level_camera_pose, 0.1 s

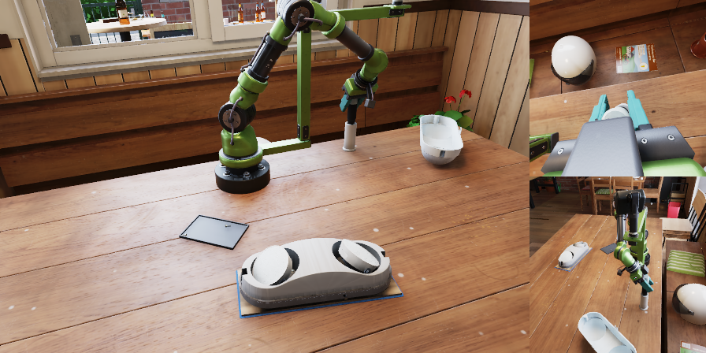R 271 401 1198, -18 79 59, 95 0 30, 35. Camera 556, -2 49 87, 100 5 0
R568600550482579559595500530035

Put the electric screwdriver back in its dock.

R568601550482579558595500530000
